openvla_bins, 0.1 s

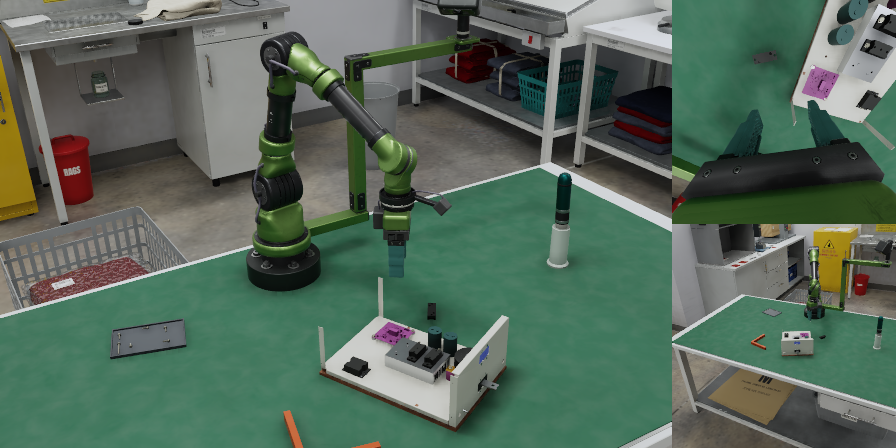R 122 74 1509, 4 89 46, -14 46 -88, 64. Camera 905, -4 -89 -46

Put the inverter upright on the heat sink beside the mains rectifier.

144 131 132 128 128 128 174
